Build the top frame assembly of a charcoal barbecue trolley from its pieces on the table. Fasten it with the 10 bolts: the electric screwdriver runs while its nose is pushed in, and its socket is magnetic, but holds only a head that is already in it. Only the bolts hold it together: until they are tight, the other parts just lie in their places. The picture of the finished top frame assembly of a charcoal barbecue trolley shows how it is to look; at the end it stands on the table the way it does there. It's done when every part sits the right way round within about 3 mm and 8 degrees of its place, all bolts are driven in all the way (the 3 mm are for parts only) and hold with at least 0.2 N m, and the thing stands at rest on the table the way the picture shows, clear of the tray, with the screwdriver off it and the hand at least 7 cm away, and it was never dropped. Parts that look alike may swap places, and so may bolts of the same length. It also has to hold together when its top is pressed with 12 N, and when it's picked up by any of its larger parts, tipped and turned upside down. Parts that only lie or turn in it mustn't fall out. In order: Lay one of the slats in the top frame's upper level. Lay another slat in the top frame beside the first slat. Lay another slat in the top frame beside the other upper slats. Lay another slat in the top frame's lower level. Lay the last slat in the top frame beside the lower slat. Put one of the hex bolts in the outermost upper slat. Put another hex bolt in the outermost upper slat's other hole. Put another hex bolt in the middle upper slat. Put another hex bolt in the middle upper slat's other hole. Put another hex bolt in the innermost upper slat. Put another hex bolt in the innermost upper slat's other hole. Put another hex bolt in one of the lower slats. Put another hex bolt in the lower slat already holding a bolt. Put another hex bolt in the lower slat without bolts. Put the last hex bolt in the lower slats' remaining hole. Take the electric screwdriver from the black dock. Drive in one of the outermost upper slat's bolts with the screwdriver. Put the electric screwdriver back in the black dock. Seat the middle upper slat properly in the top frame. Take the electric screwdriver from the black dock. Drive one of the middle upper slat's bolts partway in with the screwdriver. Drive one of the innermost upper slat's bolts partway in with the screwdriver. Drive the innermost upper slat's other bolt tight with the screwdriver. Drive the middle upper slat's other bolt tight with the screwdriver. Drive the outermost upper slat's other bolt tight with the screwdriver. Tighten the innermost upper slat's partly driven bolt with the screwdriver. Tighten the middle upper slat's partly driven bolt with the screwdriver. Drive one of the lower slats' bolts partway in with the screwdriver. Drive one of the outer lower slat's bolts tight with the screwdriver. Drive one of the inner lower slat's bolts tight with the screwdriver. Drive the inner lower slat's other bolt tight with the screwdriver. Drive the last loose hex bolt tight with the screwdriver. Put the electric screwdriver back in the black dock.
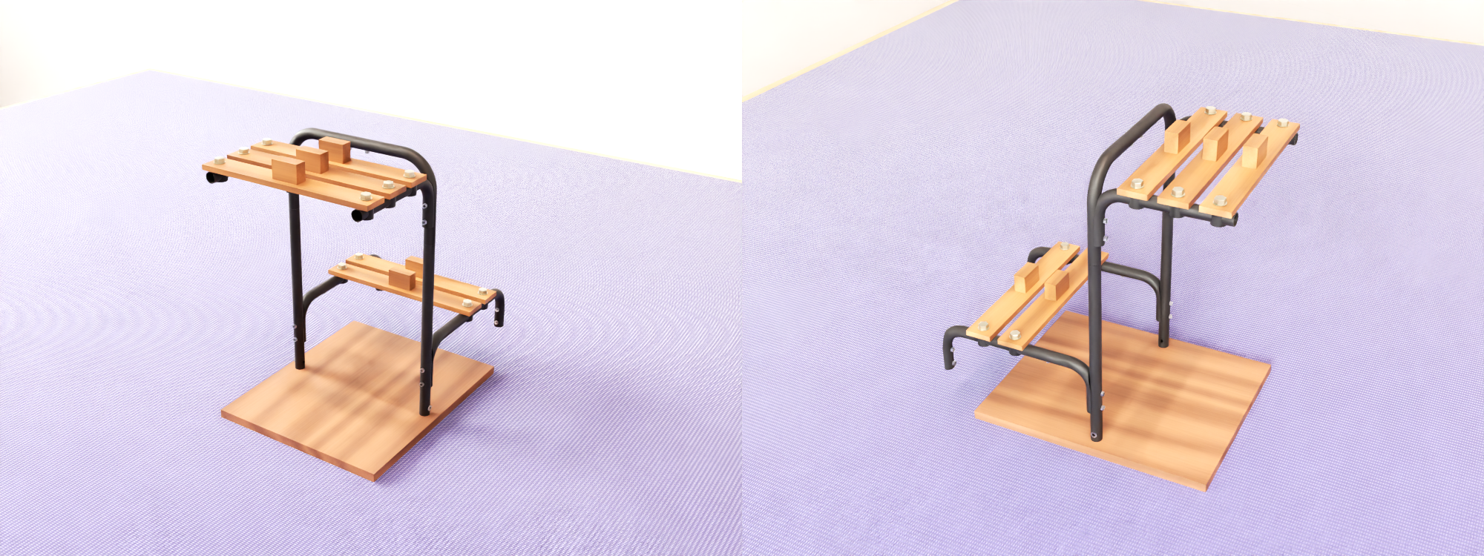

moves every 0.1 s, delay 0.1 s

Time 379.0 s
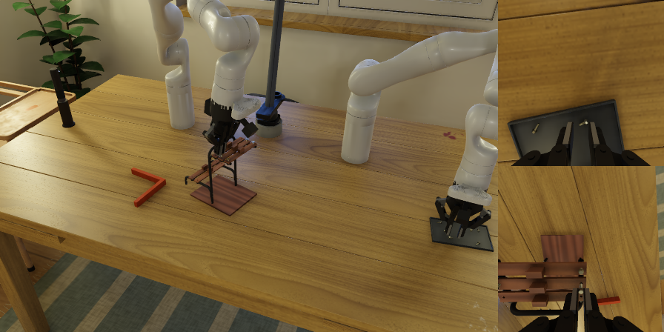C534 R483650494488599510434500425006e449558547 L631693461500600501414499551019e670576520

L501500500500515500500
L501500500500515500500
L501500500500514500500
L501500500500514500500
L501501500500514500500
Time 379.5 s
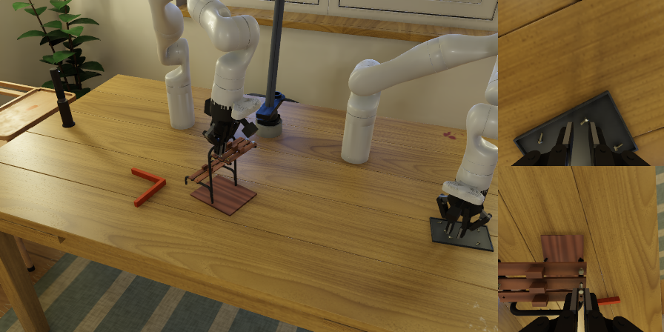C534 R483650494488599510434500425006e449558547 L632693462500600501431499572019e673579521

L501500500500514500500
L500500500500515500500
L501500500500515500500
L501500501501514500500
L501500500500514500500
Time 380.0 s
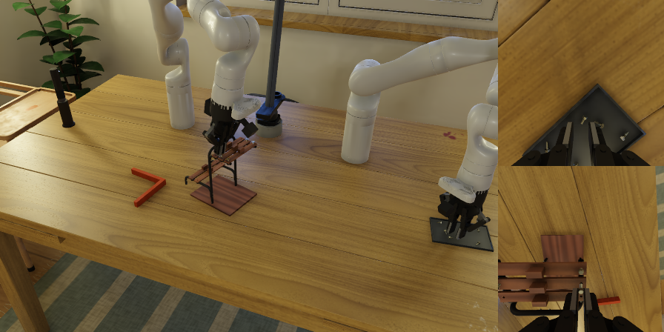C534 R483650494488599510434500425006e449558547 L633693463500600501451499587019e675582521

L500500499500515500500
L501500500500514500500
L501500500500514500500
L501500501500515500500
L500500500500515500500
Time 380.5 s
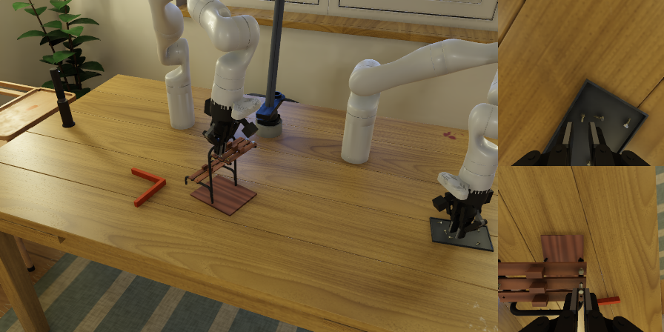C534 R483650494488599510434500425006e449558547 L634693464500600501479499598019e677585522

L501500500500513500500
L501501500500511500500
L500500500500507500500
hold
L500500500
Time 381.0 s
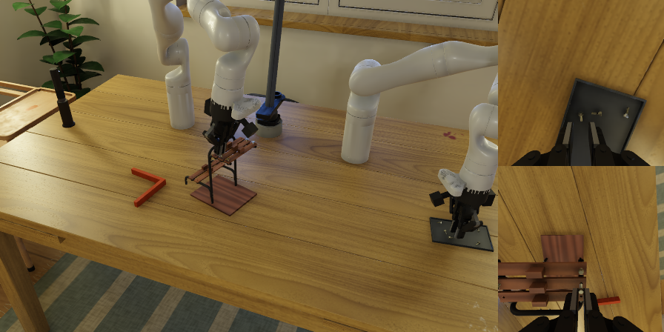C534 R483650494488599510434500425006e449558547 L634693464500600501498500600019e678587523

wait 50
R500501500
R500502500 L500501500500497500500
R500503500 L500502500500495500500
R500503500 L500503501500495500500
L500504501500496500500
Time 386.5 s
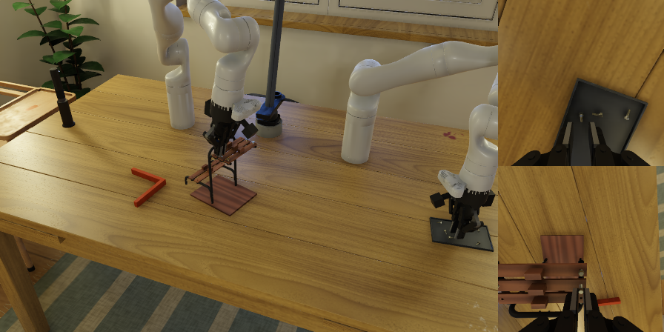C534 R483651494488599510434500425006e449558547 L634693464500600501494499600019e678587522

L500505500
L500506500
L500505500
L500504500
hold
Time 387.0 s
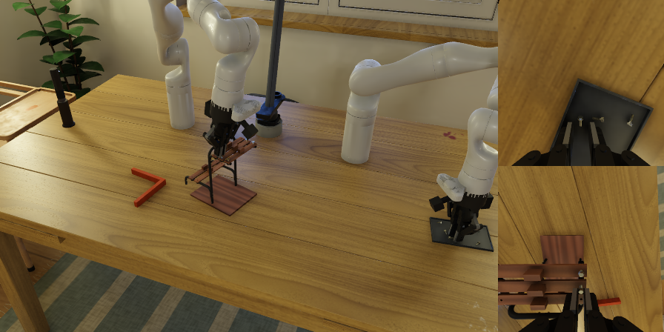C534 R483651494488599510434500425006e449558547 L634696464500600501491499600019e679589522

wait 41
L500501500500500500491
R500501500e497502498 L500501500500500500491
R500503500 L500501500500500500491
L500502500501500500488
hold
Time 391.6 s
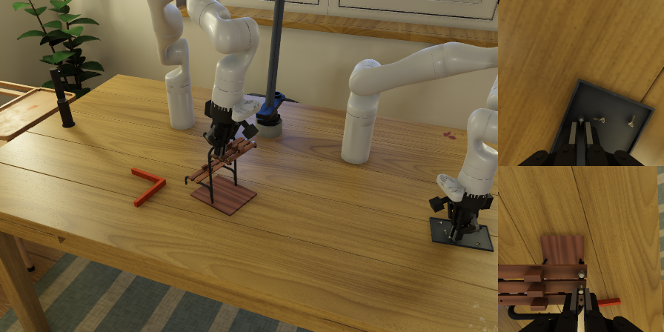C534 R483652494488599510434500425006e449559546 L634696464500600500491500600009e679589522

R500500500 L500500500500500500500
hold
hold
hold
hold
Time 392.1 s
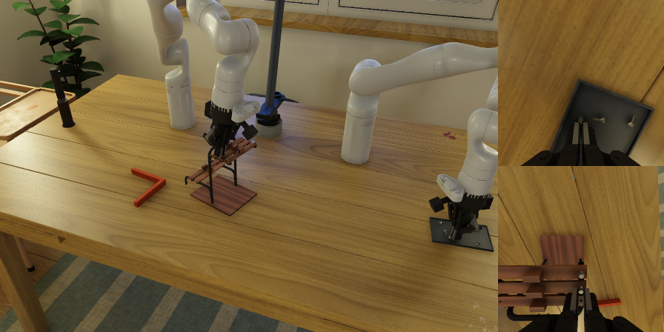C534 R483652494488599510434500425006e448559546 L634696464500600501491499600002e679589521

hold
hold
hold
hold
hold
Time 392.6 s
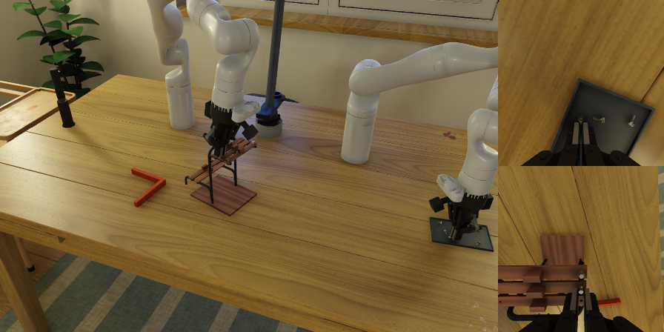C534 R483652494488599510434500425006e448559546 L634696464500600501491499600002e679589521

hold
hold
hold
hold
hold
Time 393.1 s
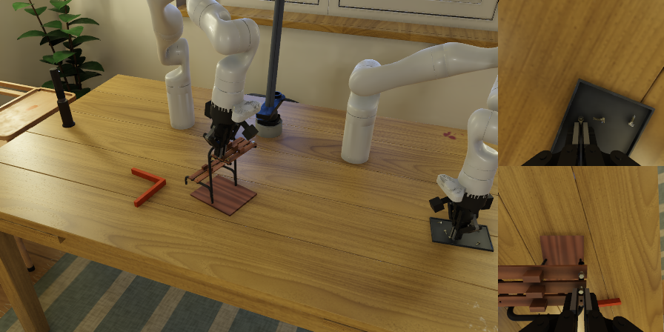C534 R483652494488599510434500425006e448559546 L634696464500600501491499600002e679589521

hold
hold
hold
hold
hold
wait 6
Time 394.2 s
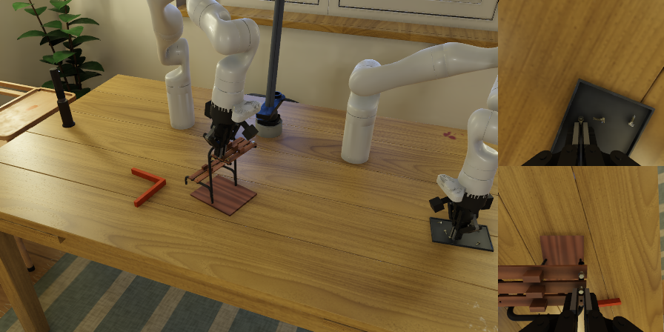C534 R483652494488599510434500425006e448559546 L634696464500600501491499600002e679589521

hold
hold
hold
hold
hold
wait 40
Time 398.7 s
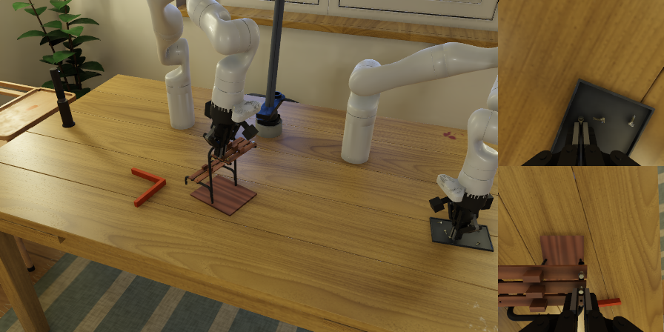C534 R483652494488599510434500425006e448559546 L634696464500600501491499600002e679589521

hold
hold
hold
hold
hold
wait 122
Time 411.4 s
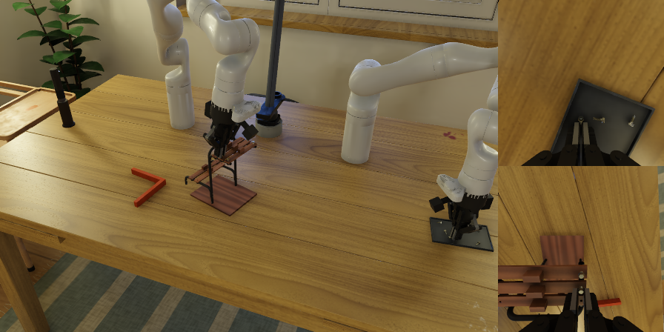C534 R483652494488599510434500425006e448559546 L634696464500600501491499600002e679589521

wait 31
R500500500500500501500
R500500500499500502500
hold
hold
hold
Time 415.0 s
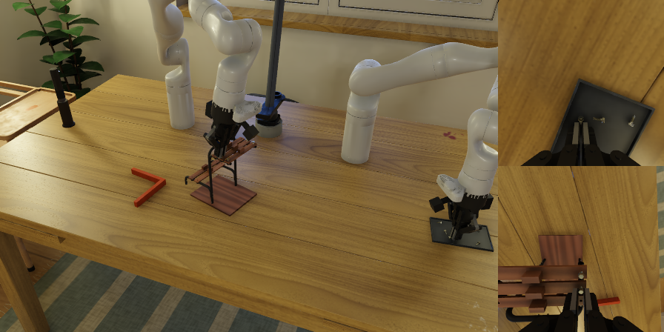C534 R483652494487599509434498425006e449559546 L634696464500600501491499600002e679589521

hold
hold
hold
hold
hold
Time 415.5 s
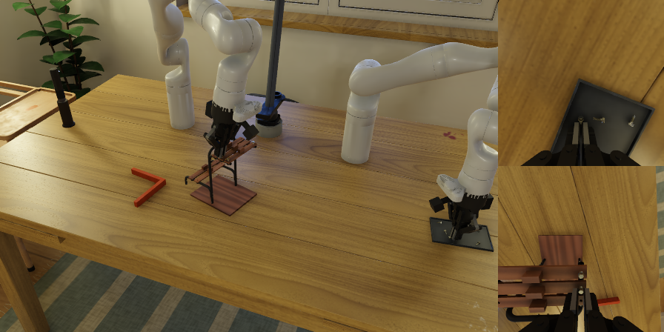C534 R483652494487599509434498425006e449559546 L634696464500600501491499600002e679589521

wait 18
R500500500500500501500
R500501500
hold
hold
hold
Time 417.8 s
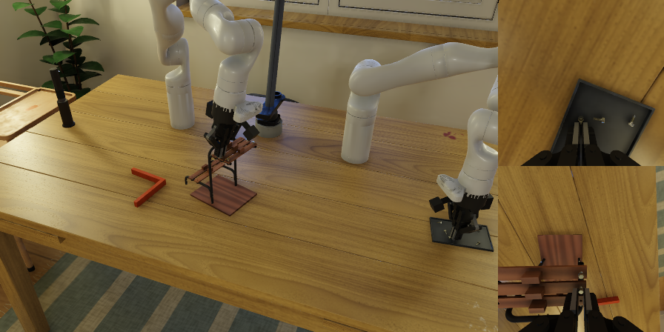C534 R483652494486599509434497425006e450559546 L634696464500600501491499600002e679589521

hold
hold
hold
hold
hold
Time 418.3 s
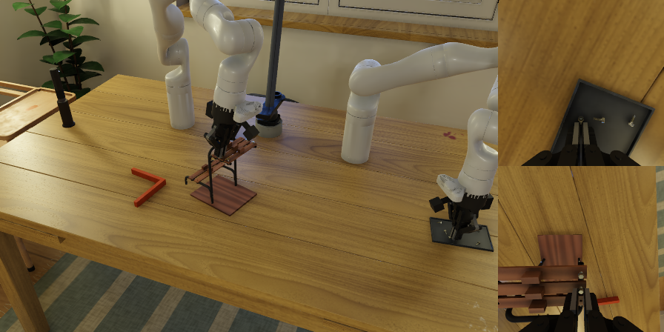C534 R483652494486599509434497425006e450559546 L634696464500600501491499600002e679589521

hold
hold
hold
hold
hold
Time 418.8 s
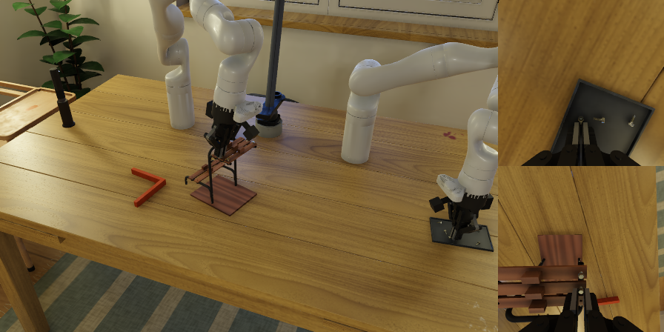C534 R483652494486599509434498425006e450559546 L634696464500600501491499600002e679589521

hold
hold
hold
hold
hold
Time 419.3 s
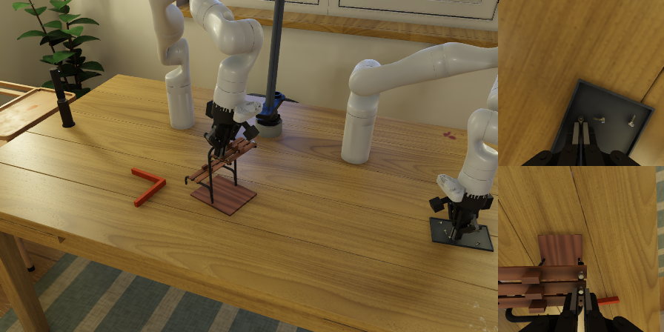C534 R483652494486599509434498425006e450559546 L634696464500600501491499600002e679589521

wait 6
R500500500500500500514
R500500500500500500508
hold
hold
hold
hold
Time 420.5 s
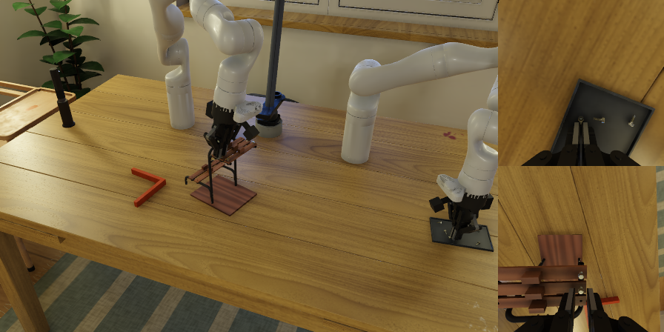C534 R483652494486599509434498425014e450559546 L634696464500600501491499600002e679589521

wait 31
R501497500 L500497500
R502491499 L500491500
R507484498499504499500 L498483501
R514479499498511497500 L494477504502501502500
R521483501496519495500e508492509 L486476511505503504500
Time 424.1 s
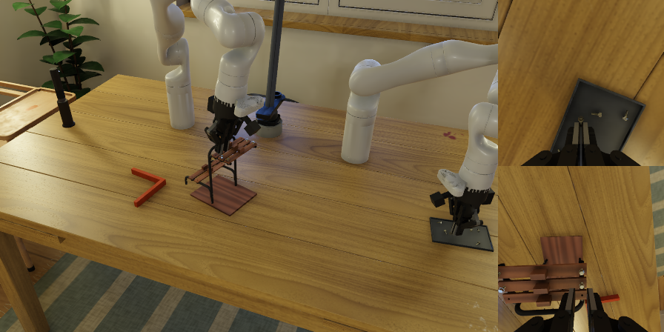C534 R485647494487599509430498428014e451559547 L634691465500600501491499600002e678586523

R526491502495526493500e514487517 L479480517509505506500
R530499504496530492504e519485521 L472485522511507507500
R530500504496532491500e520485522 L468488525512508509500
R530499504497533491500e520486523 L465490527513508510500
R530498503499533490500e521489521 L464490527514508511500
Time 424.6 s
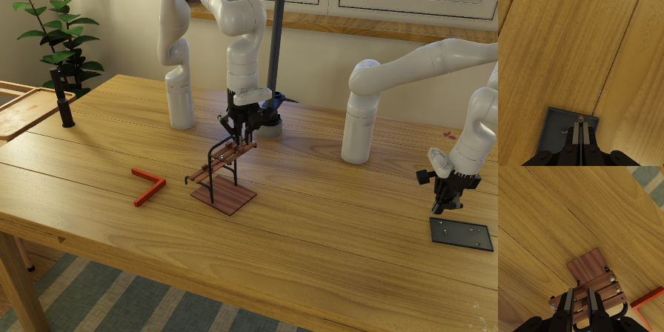C534 R499644495503600505406504466016e459552555 L623682473491598515502485599002e676584522

R530499503500532490500e521492520 L464490526514509511500
R530499503502531490500e516493516 L464490526513508512500
R530500503503531489500 L465490526512507512500
R529501503504531489500 L466490526512507512500
R530503504506530489500 L465490526512508513500
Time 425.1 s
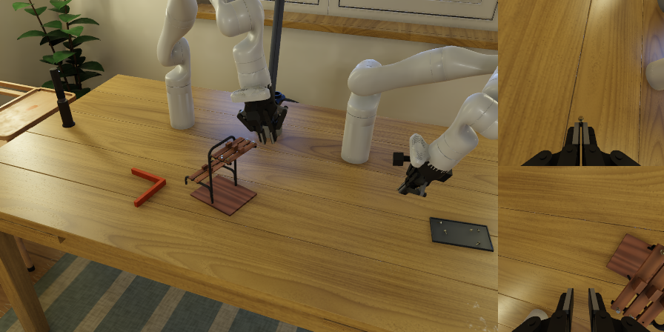C534 R515643496522598499406521526018e468548564 L605675487476589539520465592002e675590513

R530504504507530489500 L466490526512507513500
R531506504509532488500 L468490525511506512500
R533507504511532487500 L471491522509505511500
R534509505513532486500 L478493516507504509500
R534511505514533486500 L486495510505502506500
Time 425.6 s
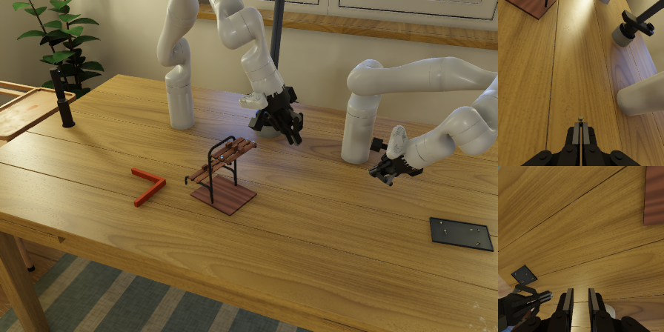C534 R533646498542590495449529581018e469547567 L587669500463572559541455579002e674601505

R535513505516532485500 L494498505502501503500
R535514505518531484500
R533516505519529485500 L500500500
R533515505520527485500
R532515505520525485500e505511487
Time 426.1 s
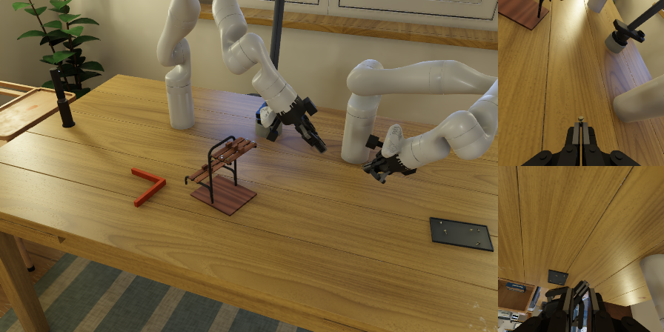C534 R551653499561579492508504600018e471549565 L585668502461568562544455577002e674604503

R531514504521524485500
R531513504521522485500
R531515504521520485500
R529516502517516488500e500520478
R526515501511509492500
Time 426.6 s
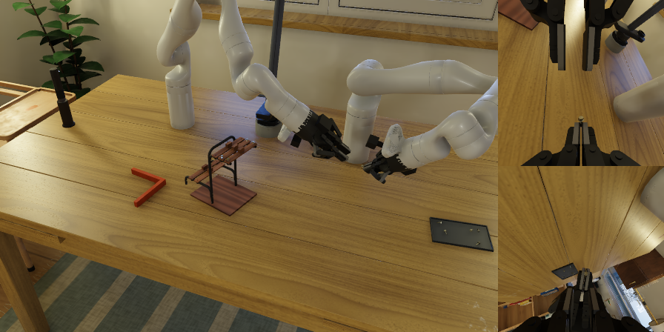C534 R567661501576564491543460581018e474556558 L585668502462568562544455577002e674604503

R521511500505504495500
R515509499
R510506500500500499500
hold
hold
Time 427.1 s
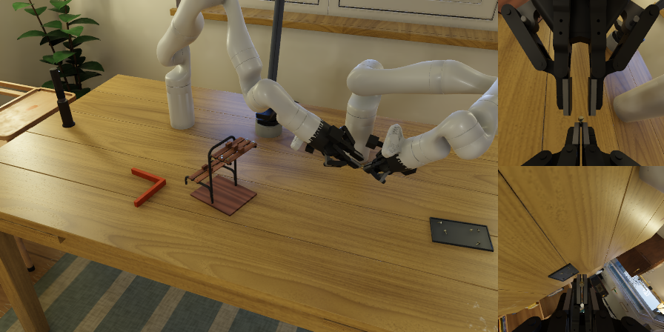C534 R575667501579560490546452575018e476563552 L585668502462568562544455577002e674604503

hold
hold
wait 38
R502501500
R505503500
R508505500
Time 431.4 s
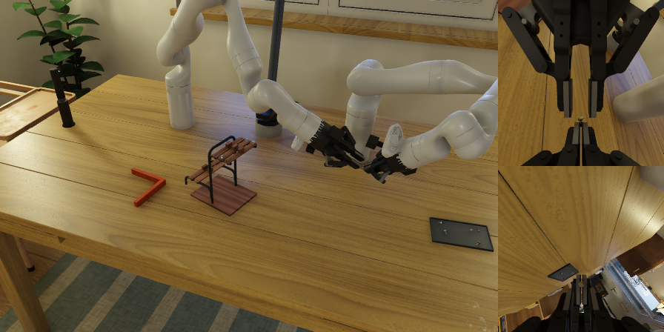C534 R576667501579560490545452575018e476564551 L585668502462568562544455577002e674604503

R507505500
R505503500
R502502499
hold
hold
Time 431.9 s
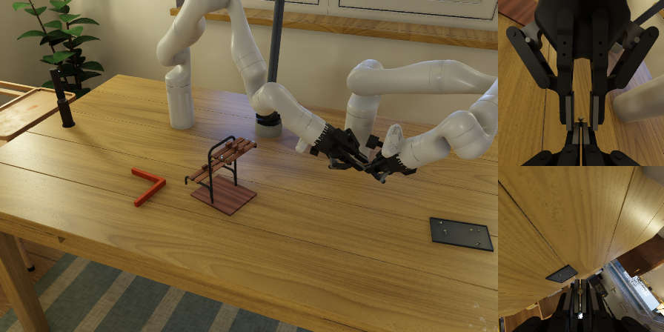C534 R579668501580560490545452575018e478566551 L585668502462568562544455577002e674604503

hold
hold
hold
hold
R500499500500500500482
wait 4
